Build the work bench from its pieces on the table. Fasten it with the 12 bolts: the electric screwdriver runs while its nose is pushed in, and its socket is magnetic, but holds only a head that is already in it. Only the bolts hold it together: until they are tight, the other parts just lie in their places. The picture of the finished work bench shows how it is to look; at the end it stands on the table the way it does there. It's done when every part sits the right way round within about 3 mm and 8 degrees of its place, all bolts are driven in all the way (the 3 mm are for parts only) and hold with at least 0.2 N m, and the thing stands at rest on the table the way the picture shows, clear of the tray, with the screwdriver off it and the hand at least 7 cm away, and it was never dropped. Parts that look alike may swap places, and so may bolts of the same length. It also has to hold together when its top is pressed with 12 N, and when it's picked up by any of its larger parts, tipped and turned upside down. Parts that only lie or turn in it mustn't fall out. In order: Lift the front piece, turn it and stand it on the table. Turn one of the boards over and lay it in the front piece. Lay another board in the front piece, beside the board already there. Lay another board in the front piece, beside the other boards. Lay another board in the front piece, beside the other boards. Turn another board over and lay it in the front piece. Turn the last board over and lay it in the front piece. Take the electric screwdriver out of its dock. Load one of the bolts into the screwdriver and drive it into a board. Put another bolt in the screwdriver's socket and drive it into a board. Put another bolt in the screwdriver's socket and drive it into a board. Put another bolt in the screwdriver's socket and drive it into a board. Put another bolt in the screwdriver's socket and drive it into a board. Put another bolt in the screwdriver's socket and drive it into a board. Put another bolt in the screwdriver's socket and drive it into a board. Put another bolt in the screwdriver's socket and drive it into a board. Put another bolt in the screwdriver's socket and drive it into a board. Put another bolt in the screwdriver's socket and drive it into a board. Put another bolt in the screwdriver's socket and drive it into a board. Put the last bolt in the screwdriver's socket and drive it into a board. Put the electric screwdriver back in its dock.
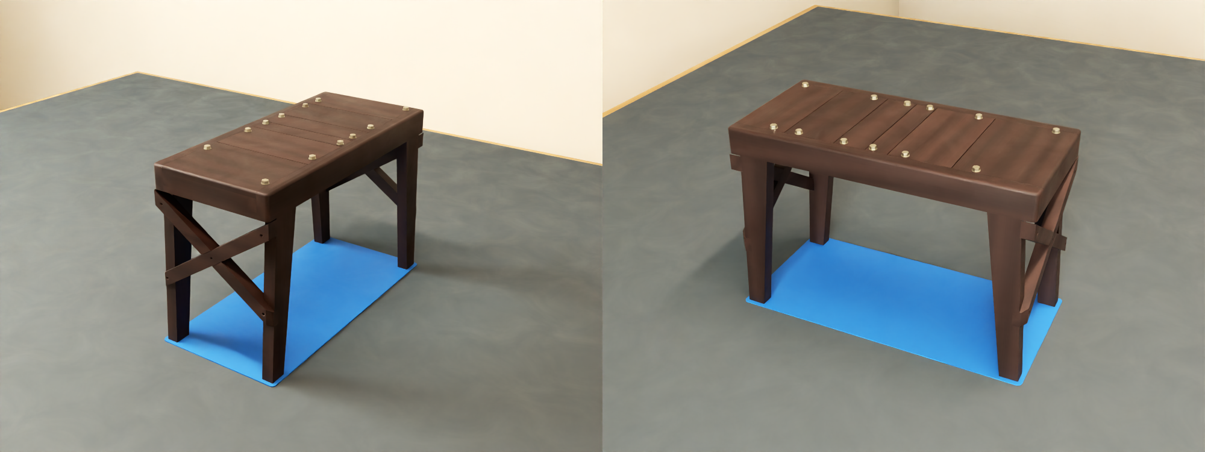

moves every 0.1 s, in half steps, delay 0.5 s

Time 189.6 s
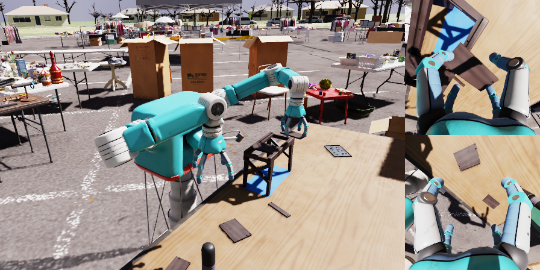C523 R504617445499600500442500419124t500431623i569500623m500569623r431500623e439583420 L594624541500600500574500567079t500547623i550500623m500454623r450500623e591572613

L420500464499488502500
L426502466500488500500
L437508471500492500500
L453512480499494502500
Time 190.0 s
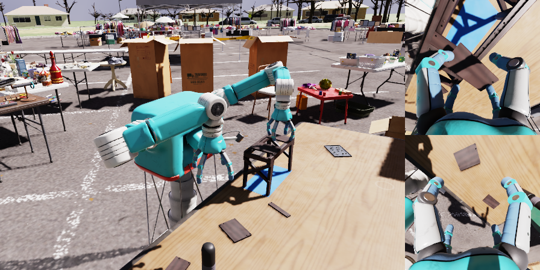C523 R504617445499600500442500419124t500431623i569500623m500569623r431500623e439583420 L577625532501600500568499573079t500547623i550500623m500454623r450500623e589569603

L469514488499496502500
L481512491500498500500
L492510497
L497504500
